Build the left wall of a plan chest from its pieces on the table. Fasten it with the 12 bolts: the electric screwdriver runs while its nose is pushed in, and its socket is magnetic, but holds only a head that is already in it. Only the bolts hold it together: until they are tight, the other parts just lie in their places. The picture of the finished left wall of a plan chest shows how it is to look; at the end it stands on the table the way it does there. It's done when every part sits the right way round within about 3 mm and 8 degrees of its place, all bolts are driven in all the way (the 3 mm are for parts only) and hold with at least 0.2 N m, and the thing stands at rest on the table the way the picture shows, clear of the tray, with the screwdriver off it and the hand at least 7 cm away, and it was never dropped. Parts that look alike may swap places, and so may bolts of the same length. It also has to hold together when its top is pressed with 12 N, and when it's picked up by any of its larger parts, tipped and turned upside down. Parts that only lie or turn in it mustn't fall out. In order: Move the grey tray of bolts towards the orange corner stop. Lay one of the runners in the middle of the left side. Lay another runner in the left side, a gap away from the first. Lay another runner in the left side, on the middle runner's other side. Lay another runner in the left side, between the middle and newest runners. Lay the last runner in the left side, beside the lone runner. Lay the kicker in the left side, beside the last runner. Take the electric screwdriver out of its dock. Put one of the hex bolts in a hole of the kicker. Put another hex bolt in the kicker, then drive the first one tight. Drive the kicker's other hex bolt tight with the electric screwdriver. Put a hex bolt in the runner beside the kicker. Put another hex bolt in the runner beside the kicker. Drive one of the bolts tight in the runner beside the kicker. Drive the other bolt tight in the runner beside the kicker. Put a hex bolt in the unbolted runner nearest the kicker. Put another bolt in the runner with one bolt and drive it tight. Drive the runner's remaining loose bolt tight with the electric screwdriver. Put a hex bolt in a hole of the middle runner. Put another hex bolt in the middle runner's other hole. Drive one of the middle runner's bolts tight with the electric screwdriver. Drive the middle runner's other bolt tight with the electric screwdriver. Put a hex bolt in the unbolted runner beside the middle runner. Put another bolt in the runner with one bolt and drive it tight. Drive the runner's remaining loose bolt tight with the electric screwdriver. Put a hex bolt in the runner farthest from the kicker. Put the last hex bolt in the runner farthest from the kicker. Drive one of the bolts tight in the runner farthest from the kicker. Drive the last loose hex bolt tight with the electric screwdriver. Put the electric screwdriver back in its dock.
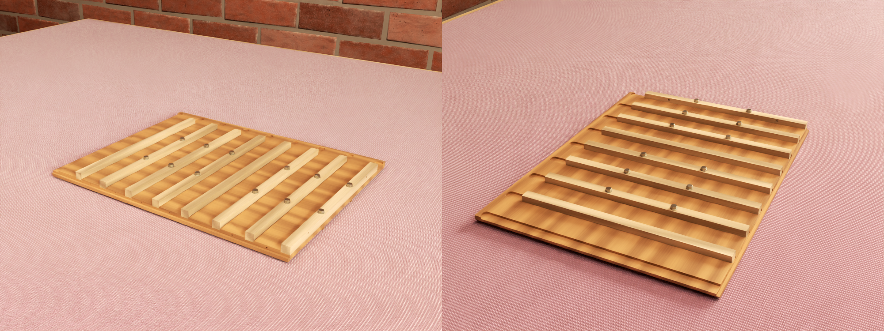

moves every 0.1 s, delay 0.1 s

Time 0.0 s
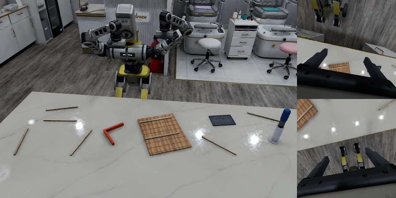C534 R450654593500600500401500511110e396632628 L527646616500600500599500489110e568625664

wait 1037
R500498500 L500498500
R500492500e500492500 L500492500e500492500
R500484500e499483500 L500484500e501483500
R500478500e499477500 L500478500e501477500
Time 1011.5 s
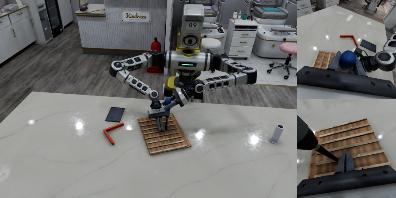C534 R520726502520567429404500473002e451660571 L522684505416552485482500598034e638647526

hold
hold
L499505500
hold
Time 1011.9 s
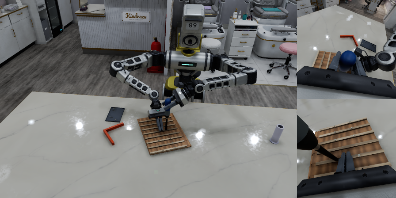C534 R520726502520567429404500473002e451660571 L522684505416552485482500598034e638647526

L500506500
hold
hold
hold
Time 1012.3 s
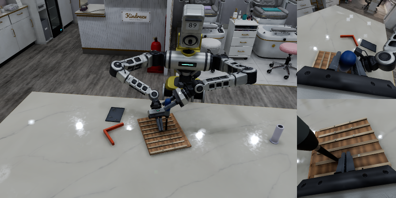C534 R520726502520567429404500473002e451660571 L522684505416552485482500598034e638647526

L500505499
hold
hold
hold
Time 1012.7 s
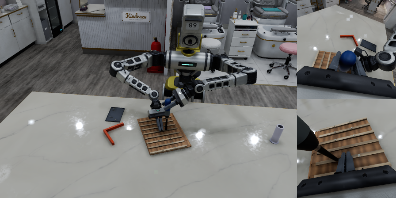C534 R520726502520567429404500473002e451660571 L522684505416552485482500598034e638647526

hold
hold
L500505499
hold
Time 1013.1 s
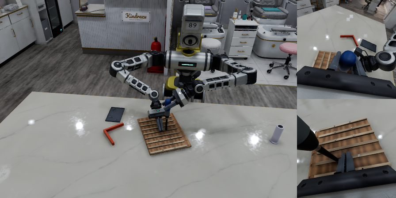C534 R520726502520567429404500473002e451660571 L522684505416552485482500598034e638647526

L500505499
hold
hold
hold
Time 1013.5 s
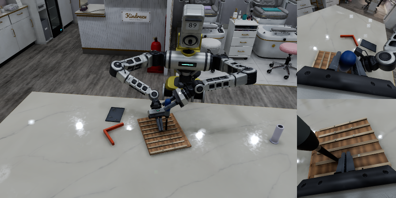C534 R520726502520567429404500473002e451660571 L522684505416552485482500598034e638647526

L500505500
hold
L500505501500501499500
hold
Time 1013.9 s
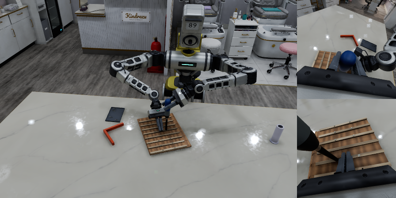C534 R520726502520567429404500473002e451660571 L522684505416552484482500598034e638647526

hold
hold
hold
hold
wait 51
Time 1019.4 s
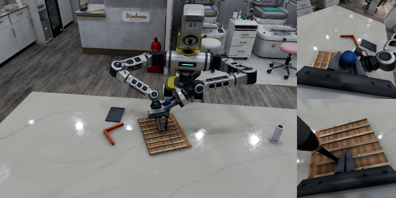C534 R520726502520567429404500473002e451660571 L522684505416552484482500598034e638647526

hold
hold
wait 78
L500503500
L500500500
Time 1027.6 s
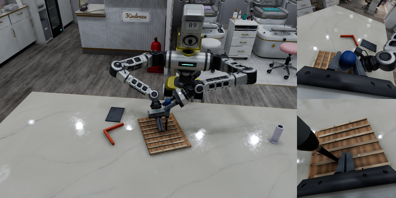C534 R520726502520567429404500473002e451660571 L522684505416552484482500598034e638647526

L500498499
L500495499
L500491500
L500487500
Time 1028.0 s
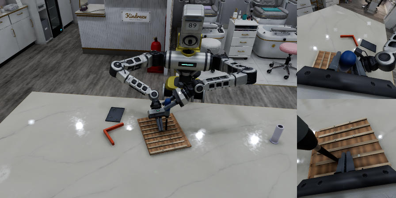C534 R520726502520567429404500473002e451660571 L522682504416553485482500598034e638646527

R499503501 L500489500
R499500501 L500490499
R498495501 L502488496
R497489500502501498500 L504485492
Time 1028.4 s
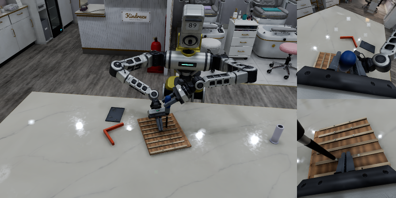C534 R520726502520568429404500473002e450659571 L522678504417553485482500598034e639645527

R492486500503503494500 L507483487
R487486501505505490500 L509483482500501500500
R479489503508508486500 L511485476
R473493503510510482512 L512487473500501501500
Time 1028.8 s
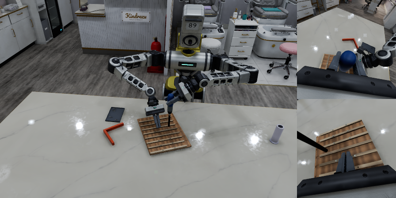C534 R514720502524570433403516481002e446656579 L526671496416553486483500599034e640647527

R469497505512512478500 L511490473500501501500
R467499507514514477500 L510494476500501500500
R465500508515514477500e489504531 L506497483
R465500509516514477500 L503498489
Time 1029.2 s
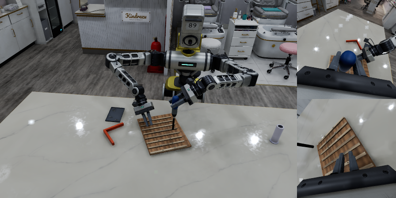C534 R500719505536573442413549507014e440656593 L530668486416553487484499599034e639650526

R466501511517514478500 L501498495
R468501512518514479500 L501500498
R468500514518514480500
R468500517519514480500
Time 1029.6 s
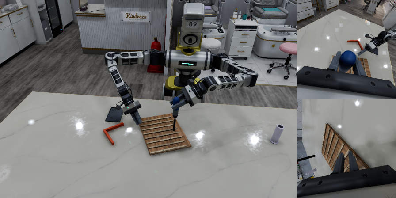C534 R485719510548574452437567539014e438658603 L530667484416552487484499599034e639650526

R468501518520514481500
R468501518521514482500
R466501520522514483500
R464502522523514484500
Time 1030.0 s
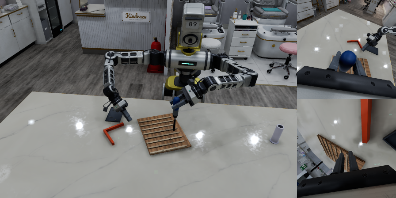C534 R472720517558572462464564567014e438659607 L530667484416552487484499599034e639650526

R465503523524513485500
R467502523524513486500
R468501524524513487500
R467501525525512488500
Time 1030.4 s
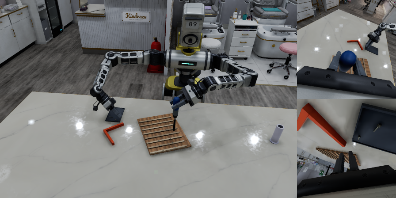C534 R455720529569569476496536593014e438660607 L530667484416553487484499599034e639650526

R469503522523511490500
R473506518520509492500
R480509514516507494500
R486510511511505496500
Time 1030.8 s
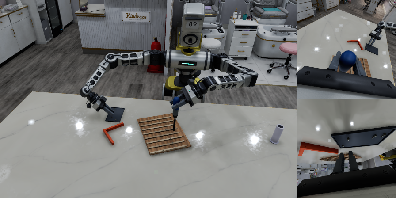C534 R443722537575565487513506599014e438662601 L530667484416553487484499599034e639650526

R492510507506502498500
R497510503
R500507501501500500500
R500504500
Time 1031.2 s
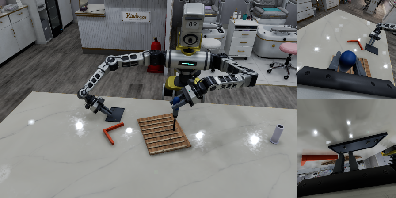C534 R441726539576564489515500599014e439663599 L530667484416553487484499599034e639650526

hold
hold
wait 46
R500501500
R499504499
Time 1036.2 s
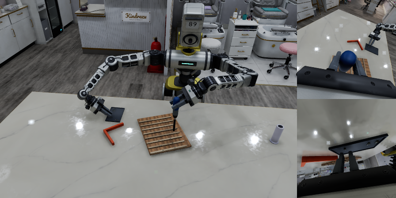C534 R441727539576564489515500599014e439664598 L530667484416553487484499599034e639650526

R499506499
R499505500
R499505500
R499504501
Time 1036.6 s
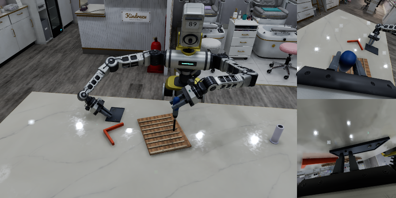C534 R440729539576564489515500599014e439665596 L530667484416553487484499599034e639650526

R500503501
hold
R500501500500500501486
hold
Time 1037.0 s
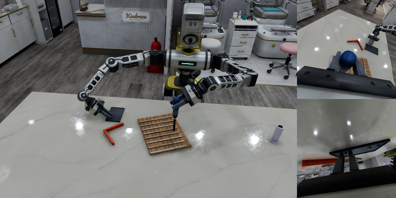C534 R440730539576564489515500599006e439665597 L530667484416552487484499599034e639650526

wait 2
R500500500
R500498500
R500494500
R502488499498499501500
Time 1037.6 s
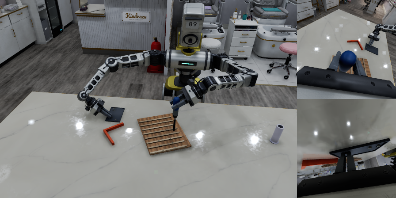C534 R440729539575565489515500599006e439664597 L530667484416553487484499599034e639650526

R506485497497498503500
R512483495494498507500
R519484491491496511500
R527488487488494515500
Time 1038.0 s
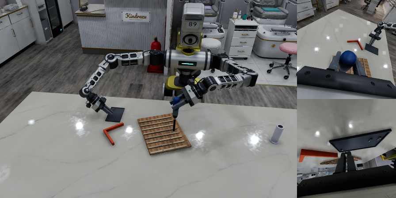C534 R445722536569571486510510599006e438660606 L530667484416552487484499599034e639650526

R534494483486492519500
R539498480484491522500
R542499479484489524500
R544498482485488525500
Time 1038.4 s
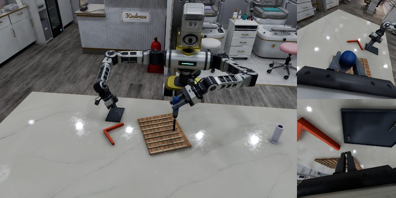C534 R459721529549584477493530595006e437659612 L530667484416553487484499599034e639650526

R543498483487488525500
R541499483489487526500
R540500482491486527500e504489462
R541500482492487527500
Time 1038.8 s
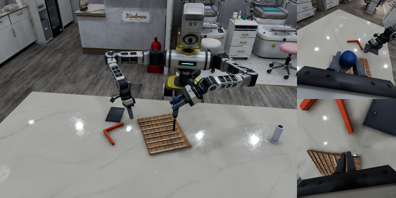C534 R480720520516593466457537582006e438657602 L530667484416553487484499599034e639649526

R541499484494487527500e516486442
R541499486496487528500
R540498487498488528500
R538500488499489525500
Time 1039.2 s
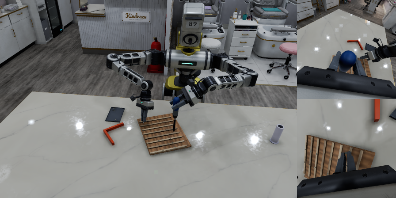C534 R498719514484590460430519569006e449651574 L530667484416553487484499599034e639650526

R532503489500491520500
R524506493501493515500e536495463
R515508497501496510500
R508508499500498505500
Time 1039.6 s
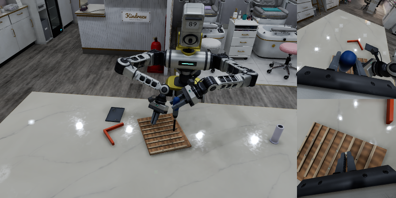C534 R509722511467584458421500561006e464649557 L530668484416553487484499599034e639650526

R502507501
R500505501
hold
R500501500
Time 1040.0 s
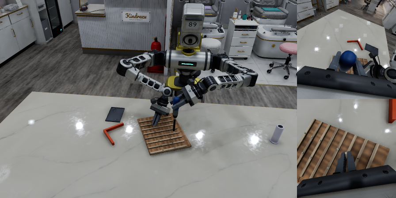C534 R510724511466584457421499561006e465650556 L530667484416552487484499599034e639650526

hold
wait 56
R500501501
R500503502
R500504502
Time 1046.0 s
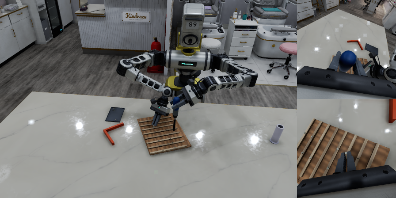C534 R510724511467584457421499561006e465651556 L530667484416553487484499599034e639650526

R500503501
hold
R499500500
R499500499
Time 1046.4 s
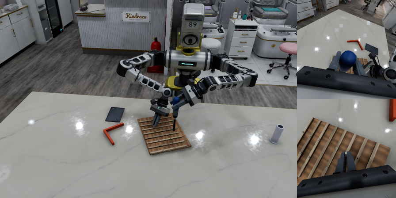C534 R510725511467584457420499561006e465651556 L530667484416553487484499599034e639650526

hold
R500501500
R501502501
hold
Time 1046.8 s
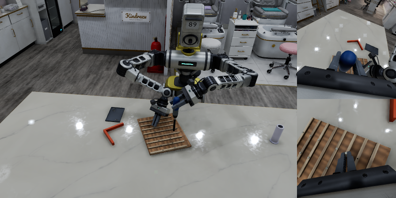C534 R509726511467584457420499561006e465651556 L530667484416553487484499599034e639650526

hold
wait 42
R500501500
hold
hold
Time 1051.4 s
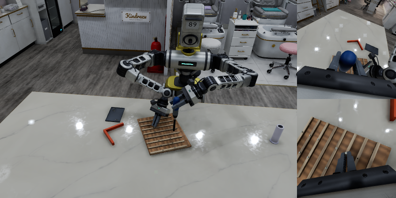C534 R510726511467584457420499561006e465651556 L530667484416553487484499599034e639650526

R500500500500500500514
R500500500500500501508
hold
R500500500500500500500
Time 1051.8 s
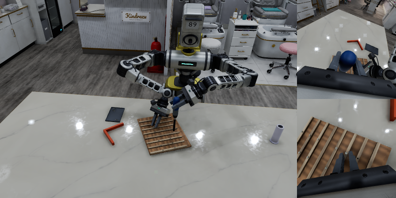C534 R510726511466584457420499561014e466651556 L530667484416553487484499599034e639650526

hold
hold
hold
R500498501
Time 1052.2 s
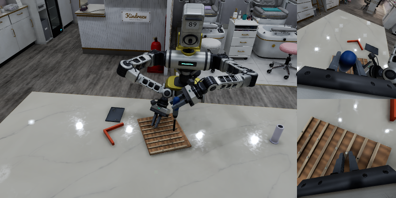C534 R510726511466584457420499561014e466652556 L530667484416553487484499599034e639650526

R500494502
R499490502500500499500
R497487503500501497500
R492485506499503493500
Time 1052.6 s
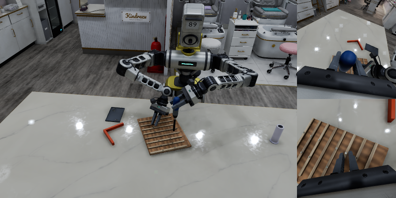C534 R509723512467584457421500561014e465650556 L530667484416552487484499599034e639650526

R486486509498505489500
R478491512498508484500
R471495514499510479500
R465499516500512476500
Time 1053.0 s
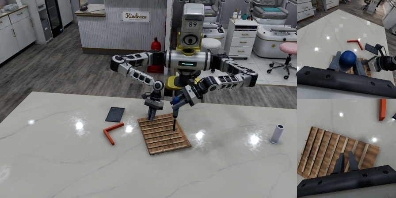C534 R500718517484589458431519569014e449651575 L530667484416552487484499599034e639650526

R462502518501513474500
R461502519502513473500
R461501520503514473500
R462501522505514474500
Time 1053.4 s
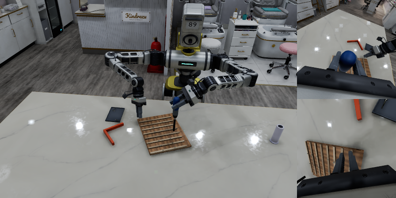C534 R483719525513592462458540582014e438658606 L530667484416552487484499599034e639650526

R463502524507513475500
R465501527509513475500
R465500528510512475500
R465500528511511476500
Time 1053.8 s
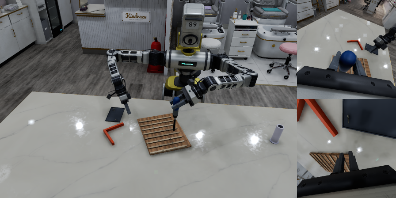C534 R467719537540586468491538592014e438661625 L530667484416552487484499599034e639650526

R464501528513511477500
R464501529514510477500
R465500528514509479500
R470503524513507482500
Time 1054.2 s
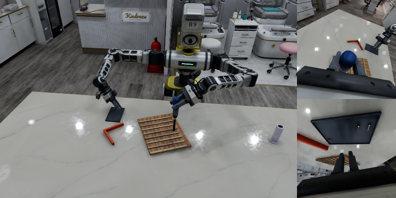C534 R451719549563574476516518597014e439662629 L530667484416553487484499599034e639650526

R476507519511505485500
R482510514509504489500
R488512509506502493500
R494512504503501497500
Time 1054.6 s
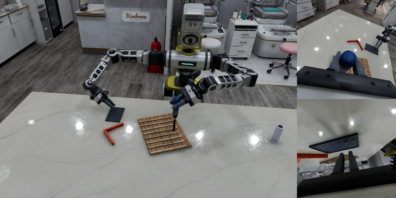C534 R442723555574564481524501597014e438662623 L530667484416553487484500599034e639650526

R498511501
R500507501501500500500
R500503500
hold
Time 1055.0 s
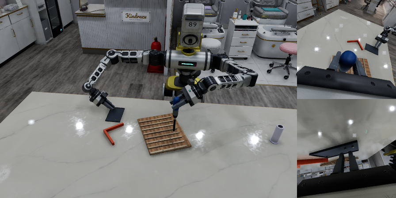C534 R442726556575564482524500597014e438662621 L530667484416553487484499599034e639650526

hold
R500500500
hold
hold
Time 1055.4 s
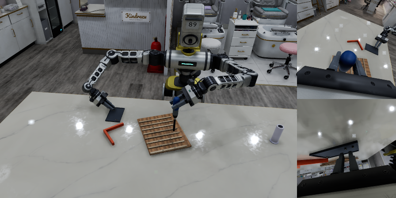C534 R442726556575564482524500597014e438662621 L530667484416553487484499599034e639650526

hold
hold
hold
hold
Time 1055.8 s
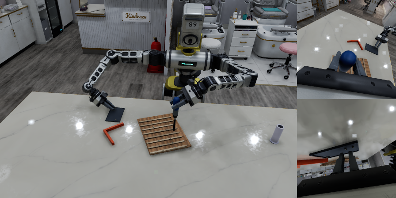C534 R442726556575564482524500597014e438662621 L530667484416553487484499599034e639650526

hold
hold
hold
hold
